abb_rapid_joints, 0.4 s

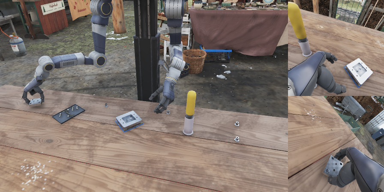R joints 33 19 2 78 -18 -65 31, 456 -517 40, 2 1 -100, 45 -89 0, 57, tips 15 12 125, 24 84 125, 7 84 125, -10 43 56, -22 42 51. L joints -1 -23 10 113 31 -47 29, 403 167 81, 28 -65 -71, -85 -50 13, 83, tips 15 2 124, 24 -96 125, 6 -95 125, -10 -40 66, -21 -39 60. Torso joints 620. Base. Camera 1216 359 662, -81 -24 -54, -26 96 -4
T_ROB_R: MoveAbsJ [33.1,19.0,2.3,78.4,-18.2,-64.6,31.3], vmax, fine, tool0;
T_ROB_R: g_MoveTo 56.6;
T_ROB_R: Set_thumb [15.4,12.4,124.6];
T_ROB_R: Set_index [24.1,83.8,125.4];
T_ROB_R: Set_middle [6.8,84.2,125.4];
T_ROB_R: Set_ring [-10.0,43.2,55.9];
T_ROB_R: Set_little [-22.0,42.0,50.9];
T_ROB_L: MoveAbsJ [-0.6,-22.9,10.3,113.0,30.9,-46.7,28.8], vmax, fine, tool0;
T_ROB_L: g_MoveTo 82.6;
T_ROB_L: Set_thumb [15.0,2.1,124.2];
T_ROB_L: Set_index [23.9,-95.6,125.4];
T_ROB_L: Set_middle [5.9,-95.3,125.5];
T_ROB_L: Set_ring [-10.0,-40.4,65.8];
T_ROB_L: Set_little [-21.4,-39.0,60.0];
Set_torso [619.9];
Set_base [0.0,0.0,0.0];

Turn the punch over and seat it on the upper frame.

T_ROB_R: MoveAbsJ [34.1,13.3,4.4,93.0,1.2,-70.9,20.3], vmax, fine, tool0;
T_ROB_R: g_MoveTo 41.9;
T_ROB_R: Set_thumb [18.2,48.8,115.4];
T_ROB_R: Set_index [22.6,63.7,123.2];
T_ROB_R: Set_middle [6.2,65.0,121.2];
T_ROB_R: Set_ring [-10.1,43.4,55.7];
T_ROB_R: Set_little [-21.3,41.3,50.7];
T_ROB_L: MoveAbsJ [0.3,-13.7,9.0,113.0,30.4,-64.6,42.7], vmax, fine, tool0;
T_ROB_L: g_MoveTo 84.2;
T_ROB_L: Set_thumb [15.0,2.9,124.2];
T_ROB_L: Set_index [23.7,-95.7,125.5];
T_ROB_L: Set_middle [5.8,-95.4,125.7];
T_ROB_L: Set_ring [-10.1,-40.3,65.8];
T_ROB_L: Set_little [-21.1,-39.1,60.0];
